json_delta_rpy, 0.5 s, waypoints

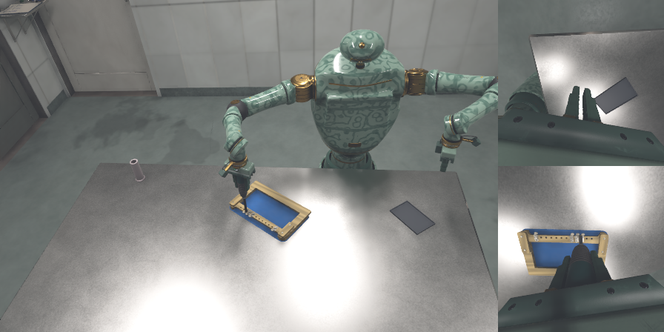R 538 -487 178, 1 0 -100, -39 -92 0, 35. L 439 302 160, 0 1 -100, 94 -34 0, 8. Base. Camera 1647 -253 1282, -74 -13 -66, -8 99 -11

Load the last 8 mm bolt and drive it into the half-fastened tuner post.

{"right": {"position": {"x": 0.5, "y": 0.3, "z": -6.8}, "rotation": {"roll": 0.1, "pitch": 0.2, "yaw": 0.0}, "grip": 0.23}, "left": {"position": {"x": 0.6, "y": -0.5, "z": 0.1}, "grip": 0.08}, "base": {"forward": 0.0, "left": 0.1, "turn_left": 0.0}}
